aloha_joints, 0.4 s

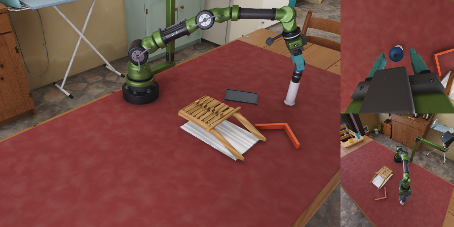R joints -47 57 -17 33 -7 80 -28, 505 444 197, 32 26 -91, 67 -75 2, 64. Camera 985 -755 771, -59 56 -58, 69 73 1
[-0.813, 1.000, -0.305, 0.568, -0.123, 1.398, -0.482, 0.68]

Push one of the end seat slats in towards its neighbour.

[-0.816, 0.855, -0.311, 0.639, -0.172, 1.515, -0.572, 0.56]
